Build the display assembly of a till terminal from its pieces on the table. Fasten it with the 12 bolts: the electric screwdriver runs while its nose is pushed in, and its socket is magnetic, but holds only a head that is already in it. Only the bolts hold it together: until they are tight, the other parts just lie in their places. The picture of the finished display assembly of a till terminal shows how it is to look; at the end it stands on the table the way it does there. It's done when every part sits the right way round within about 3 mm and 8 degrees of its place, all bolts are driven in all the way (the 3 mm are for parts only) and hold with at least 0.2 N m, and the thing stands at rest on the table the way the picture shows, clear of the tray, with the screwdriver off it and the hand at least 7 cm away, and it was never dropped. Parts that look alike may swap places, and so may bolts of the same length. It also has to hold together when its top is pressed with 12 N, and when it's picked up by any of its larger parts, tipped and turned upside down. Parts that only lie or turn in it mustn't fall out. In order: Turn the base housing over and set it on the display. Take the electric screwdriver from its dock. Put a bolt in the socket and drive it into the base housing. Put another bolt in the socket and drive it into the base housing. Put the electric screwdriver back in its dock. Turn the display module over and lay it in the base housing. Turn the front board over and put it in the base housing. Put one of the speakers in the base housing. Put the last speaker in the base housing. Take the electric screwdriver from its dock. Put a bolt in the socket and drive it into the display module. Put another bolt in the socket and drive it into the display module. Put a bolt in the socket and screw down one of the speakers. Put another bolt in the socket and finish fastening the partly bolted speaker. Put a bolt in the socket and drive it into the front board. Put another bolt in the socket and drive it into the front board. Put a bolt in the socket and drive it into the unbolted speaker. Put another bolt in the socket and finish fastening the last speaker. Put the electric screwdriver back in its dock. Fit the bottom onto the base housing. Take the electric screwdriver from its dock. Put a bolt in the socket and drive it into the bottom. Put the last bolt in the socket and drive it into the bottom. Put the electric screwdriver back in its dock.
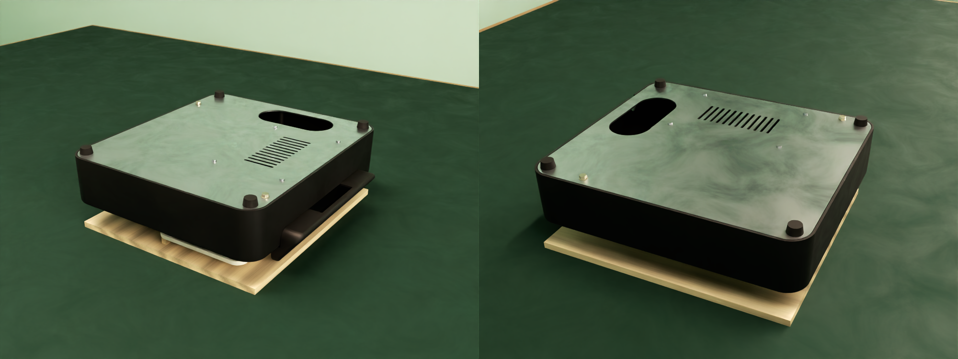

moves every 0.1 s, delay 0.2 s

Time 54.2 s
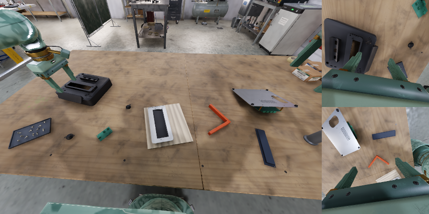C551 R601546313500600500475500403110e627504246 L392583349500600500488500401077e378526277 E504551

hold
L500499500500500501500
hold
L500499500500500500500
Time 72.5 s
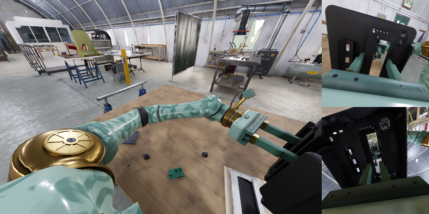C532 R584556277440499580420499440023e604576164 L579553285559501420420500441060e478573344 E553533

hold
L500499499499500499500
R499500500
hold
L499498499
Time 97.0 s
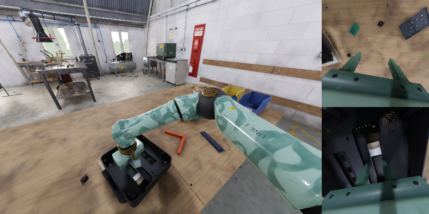C529 R470619320500600501432501426037e537537318 L392573267500600500405500467078e367544204 E481530

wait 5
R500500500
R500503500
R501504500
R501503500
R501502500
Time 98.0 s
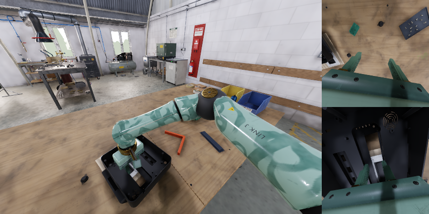C529 R470620320500600501432501426037e537537318 L392573267500600500405500467078e367544204 E481530

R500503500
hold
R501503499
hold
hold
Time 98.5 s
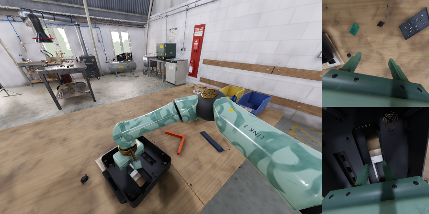C529 R470621320500600501432501426037e537538318 L392573267500600500405500467078e367544204 E481530

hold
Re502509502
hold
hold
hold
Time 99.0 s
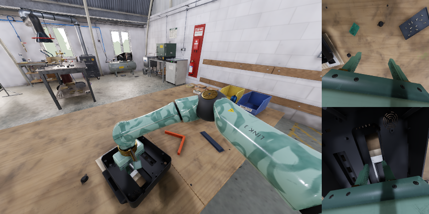C529 R470620320500600501432501426037e537538318 L392573267500600500405500467078e367544204 E481530

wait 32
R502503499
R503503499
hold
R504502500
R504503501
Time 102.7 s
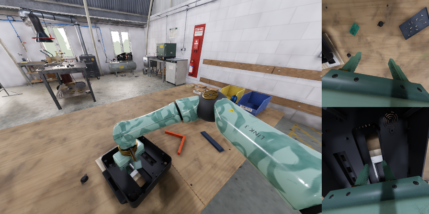C529 R470620320500600501432501426037e538539318 L392573267500600500405500467078e367544204 E481530

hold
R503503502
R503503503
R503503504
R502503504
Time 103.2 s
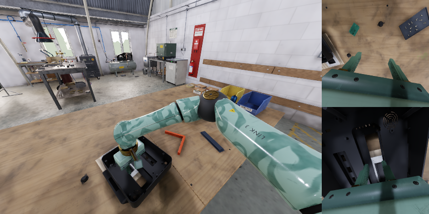C529 R470620320500600501433500426037e538539319 L392573267500600500405500467078e367544204 E481530

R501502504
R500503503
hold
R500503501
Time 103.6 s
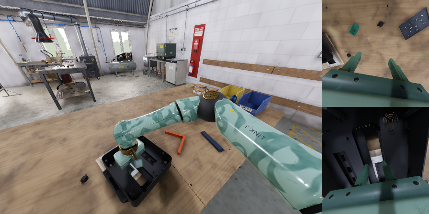C529 R470620321500600500433500426037e538539319 L392573267500600500405500467078e367544204 E481530

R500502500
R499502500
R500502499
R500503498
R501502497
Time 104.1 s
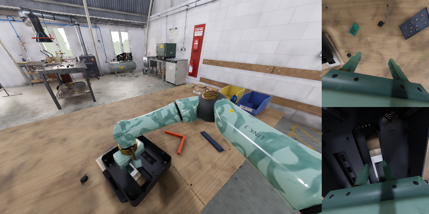C529 R470620321500600501433501426037e538539318 L392573267500600500405500467078e367544204 E481530

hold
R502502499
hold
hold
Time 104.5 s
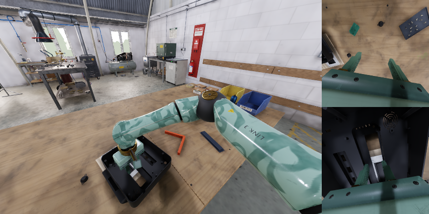C529 R470620320500600501432501426037e537539318 L392573267500600500405500467078e367544204 E481530

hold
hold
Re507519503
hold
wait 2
